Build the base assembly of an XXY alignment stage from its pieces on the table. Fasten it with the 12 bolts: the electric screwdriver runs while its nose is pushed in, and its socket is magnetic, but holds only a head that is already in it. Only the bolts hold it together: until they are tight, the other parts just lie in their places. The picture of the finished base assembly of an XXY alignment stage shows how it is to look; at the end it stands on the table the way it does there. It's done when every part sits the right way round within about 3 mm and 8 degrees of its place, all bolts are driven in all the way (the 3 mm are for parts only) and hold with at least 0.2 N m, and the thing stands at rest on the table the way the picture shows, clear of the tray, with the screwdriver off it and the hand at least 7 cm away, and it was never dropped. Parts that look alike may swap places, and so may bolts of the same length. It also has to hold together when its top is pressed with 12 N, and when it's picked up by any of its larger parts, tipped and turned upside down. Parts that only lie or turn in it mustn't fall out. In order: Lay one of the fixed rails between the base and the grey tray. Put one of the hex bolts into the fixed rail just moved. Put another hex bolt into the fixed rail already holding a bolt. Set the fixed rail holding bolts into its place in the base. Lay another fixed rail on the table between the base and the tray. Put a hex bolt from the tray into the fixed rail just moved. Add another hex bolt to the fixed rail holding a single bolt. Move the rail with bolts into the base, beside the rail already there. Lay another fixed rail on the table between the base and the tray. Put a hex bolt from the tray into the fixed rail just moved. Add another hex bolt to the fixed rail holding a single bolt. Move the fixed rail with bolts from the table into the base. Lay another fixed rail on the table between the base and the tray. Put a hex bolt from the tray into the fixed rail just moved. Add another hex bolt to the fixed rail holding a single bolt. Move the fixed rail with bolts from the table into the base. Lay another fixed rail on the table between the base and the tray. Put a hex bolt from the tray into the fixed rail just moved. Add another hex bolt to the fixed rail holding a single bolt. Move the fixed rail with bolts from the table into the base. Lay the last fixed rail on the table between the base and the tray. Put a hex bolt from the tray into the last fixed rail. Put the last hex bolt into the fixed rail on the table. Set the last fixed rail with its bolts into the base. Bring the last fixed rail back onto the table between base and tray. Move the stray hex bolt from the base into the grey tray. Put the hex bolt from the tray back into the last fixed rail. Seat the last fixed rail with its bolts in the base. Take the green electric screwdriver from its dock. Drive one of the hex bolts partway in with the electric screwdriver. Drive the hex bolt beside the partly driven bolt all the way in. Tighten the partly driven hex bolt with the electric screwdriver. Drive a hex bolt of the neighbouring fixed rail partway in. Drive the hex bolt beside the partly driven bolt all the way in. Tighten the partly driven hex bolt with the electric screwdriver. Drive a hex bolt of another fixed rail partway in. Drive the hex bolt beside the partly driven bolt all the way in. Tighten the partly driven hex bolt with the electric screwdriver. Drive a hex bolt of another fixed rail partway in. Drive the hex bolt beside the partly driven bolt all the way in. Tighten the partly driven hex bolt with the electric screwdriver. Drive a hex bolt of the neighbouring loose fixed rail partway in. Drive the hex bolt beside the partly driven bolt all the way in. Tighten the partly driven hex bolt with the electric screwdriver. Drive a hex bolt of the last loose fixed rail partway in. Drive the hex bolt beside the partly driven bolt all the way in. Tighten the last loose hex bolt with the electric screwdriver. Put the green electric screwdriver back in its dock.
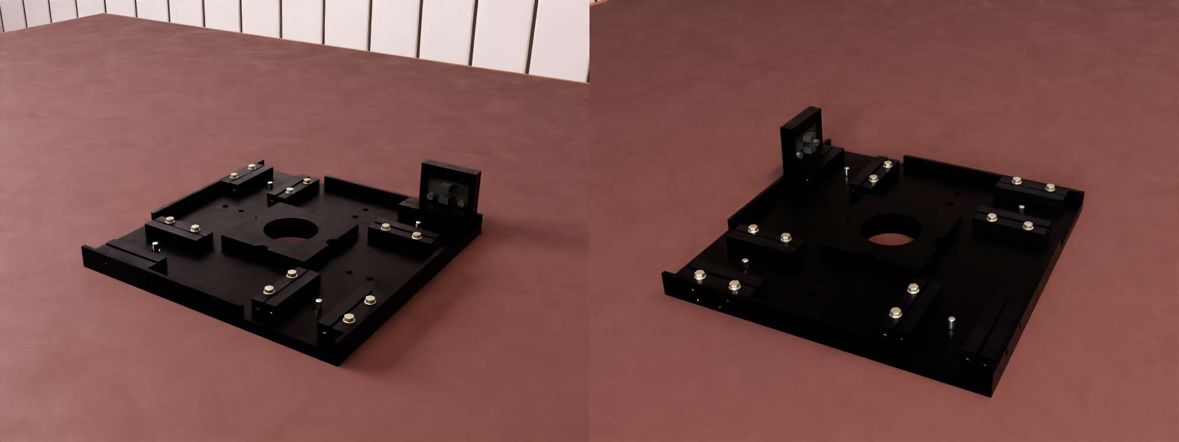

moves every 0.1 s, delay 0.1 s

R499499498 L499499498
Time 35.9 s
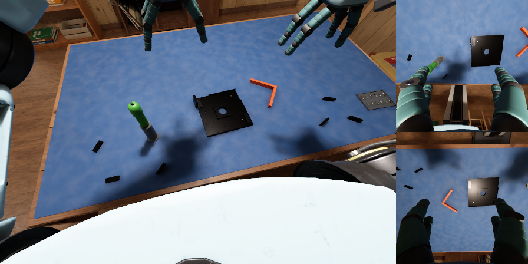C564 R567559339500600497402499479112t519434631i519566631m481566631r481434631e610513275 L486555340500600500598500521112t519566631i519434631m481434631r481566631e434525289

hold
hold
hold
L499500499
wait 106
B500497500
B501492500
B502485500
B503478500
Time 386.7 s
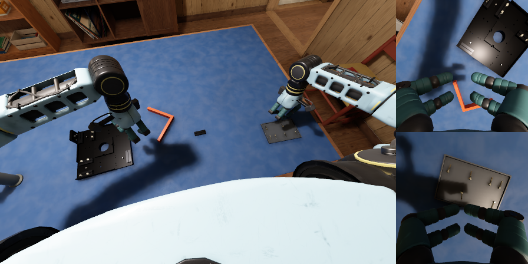C565 R587641335511597479412500453006t519489609i519511609m481511609r481489609e615565279 L441614302488598485422500563026t519521609i519479609m481479609r481521609e387561264

L492496496
hold
hold
hold
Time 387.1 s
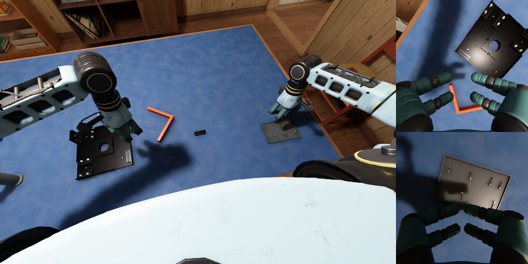C565 R587641335511597479412500453006t519489609i519511609m481511609r481489609e615565279 L439613301488598484420500560026t519521609i519479609m481479609r481521609e386560263

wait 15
R500500499
R502501496500501500500
R504503492500502500500
R508505483500504500500
R512508476500505500500
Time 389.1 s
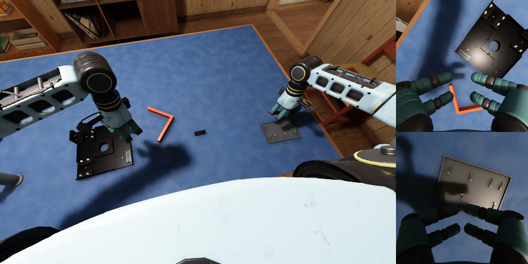C565 R588642333510597479411500454006t519489609i519511609m481511609r481489609e616564278 L438613301488598484420500560026t519521609i519479609m481479609r481521609e386560263

R514511473500506500500
R514513474500506500500
R511515480500505500500
R506516487
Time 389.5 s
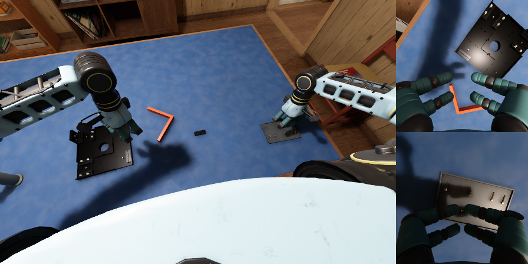C565 R593646326509597478408500460006t519489609i519511609m481511609r481489609e619559274 L438613301488598484420500560026t519521609i519479609m481479609r481521609e385560263

R502515492
R501513496
R500510497
R499508498
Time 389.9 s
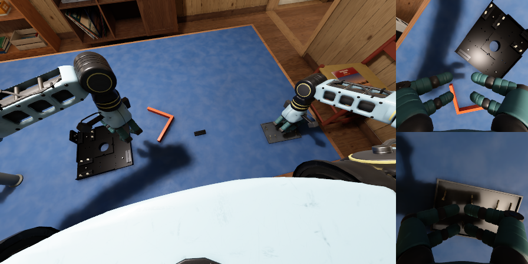C565 R593651324509597478408500461006t519489609i519511609m481511609r481489609e619560274 L438613301488598484420500560026t519521609i519479609m481479609r481521609e385560263

R499505498
R499504499
Rr500499501
R500503499
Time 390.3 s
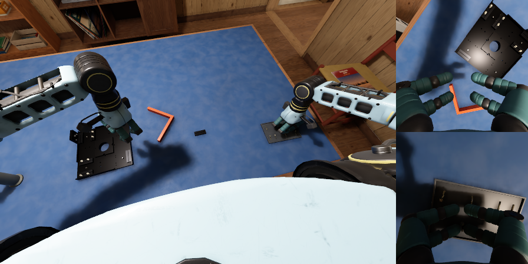C565 R593652324509597478408500461006t519489609i519511609m481510608r481490608e619560274 L438613302488598484420500560026t519521609i519479609m481479609r481521609e386561263

Rt500505500i500495500m500497502r500503502
hold
Rt500505500i500495500m500497502r500503502
Rt500504500i500496500m500497502r500503502
Rt500501499i500498499m500499501r500501501
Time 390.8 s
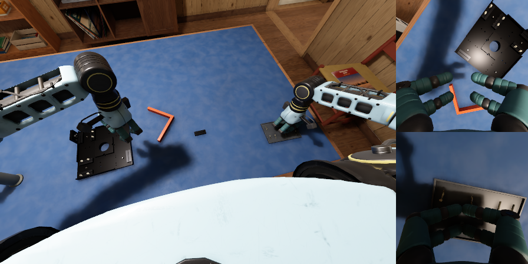C565 R593652324509597479408500461000t519493610i519507609m481507608r481493608e619560274 L438613302488598484420500560026t519521609i519479609m481479609r481521609e386561263

Rt500503497i500495496m500498499r500502499
hold
Ri500496497
hold
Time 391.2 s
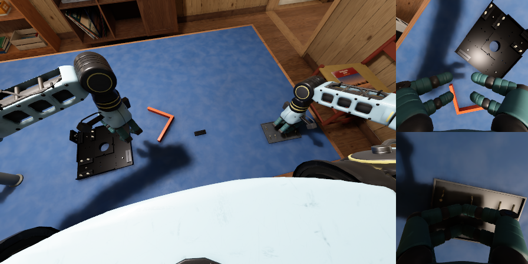C565 R593652324509597479408500461000t519494609i519506609m481505606r481495606e619560274 L439613302488598484420500560026t519521609i519479609m481479609r481521609e386561263

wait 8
R500501499
R500499499
R500497499
R500493498
R499486499500501500500
R497480499500503500500i500496497m500498499r500502499
R493475499500508500500t500503498i500495497m500497499r500503499
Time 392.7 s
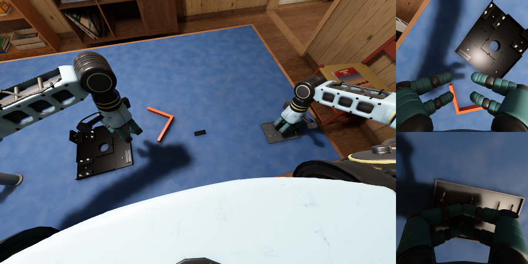C565 R593651324509597478408500461000t519494609i519506609m481505607r481495607e619559274 L438613301488598484420500560026t519521609i519479609m481479609r481521609e385560263

R489473499499513500500t500504498i500494496m500497498r500503498
R483475499499521500500t500504497m500496497r500504497
R478478499499528500500t500505497i500493495m500495497r500505497
R473485499498535500500m500495496r500505496
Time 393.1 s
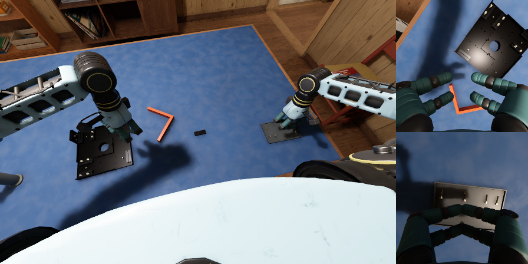C565 R589642324505597477403500476000t519494609i519506609m481505607r481495607e620556273 L438613301488598484420500560026t519521609i519479609m481479609r481521609e385560263

R470491498498540500500t500505496i500492494m500494496r500506496
R467496499498544500500t500505496i500491494m500494495r500506495
R466499499498545501500t500506496i500491493m500493495r500507495
R465501499498545501500
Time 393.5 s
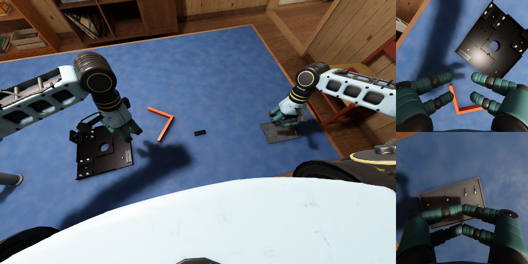C565 R580640325496597475402500518000t519495608i519505609m481505608r481495608e619558274 L438613301488598484420500560026t519521609i519479609m481479609r481521609e386560263

R465502499497544502500
R463501499496540503500
R461499500496536504500
R458497500495531505500
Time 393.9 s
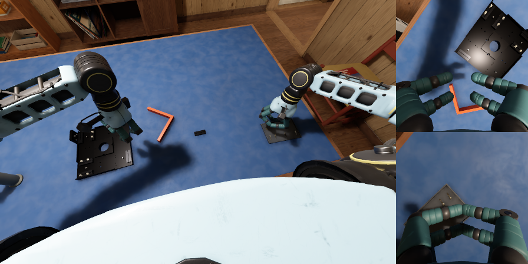C565 R569640325483596477420500560000t519495609i519506609m481505608r481495608e618561275 L438613301488598484420500560026t519521609i519479609m481479609r481521609e385560263

R455497500494526507500e493514509
R452497499492522509500
R449498499492519511500
R447499498492518512500t500505496i500492494m500494495r500506495
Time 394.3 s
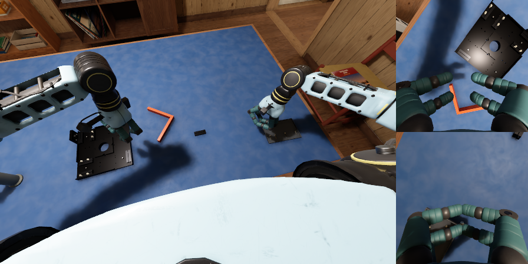C565 R555639326470593477440500580000t519495609i519506609m481504608r481495608e616566278 L438613301488598484420500560026t519521609i519479609m481479609r481521609e386561263

R445500497492517513500t500503498i500495497m500497498r500503498
R445501496493517514500t500502499i500496498m500499499r500501499
R445502496493517514500
R447503497494516514500i500496497
